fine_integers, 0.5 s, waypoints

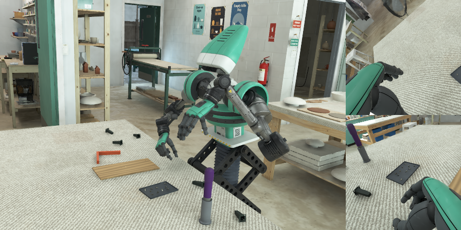R 326 -2 77, -31 63 -71, 90 44 1, 20, tips 15 22 124, 15 71 125, 6 43 74, -10 40 66, -21 39 60. L 445 342 315, 0 0 -100, -100 0 0, 96, tips 15 12 123, 21 -106 124, 4 -106 125, -13 -107 122, -28 -104 102. Base. Camera 1095 1302 686, -49 -84 -25, -87 49 5
32614,-166,7697,-12799,-20638,-5336,2012,1473,2213,12434,1528,7121,12544,619,4328,7403,-1012,3990,6583,-2142,3877,5957,44512,34204,31510,-22233,22183,61,9600,1502,1198,12309,2111,-10566,12424,401,-10620,12530,-1256,-10691,12154,-2815,-10437,10222,0,0,0

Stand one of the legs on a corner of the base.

32593,-246,7720,-12790,-20634,-5354,2042,1550,2191,12443,1514,7147,12546,613,4334,7377,-1023,4019,6564,-2143,3881,5980,44485,34094,31553,-22224,22178,71,9600,1502,1198,12309,2111,-10566,12424,401,-10620,12530,-1256,-10691,12154,-2815,-10437,10222,102,8789,-3
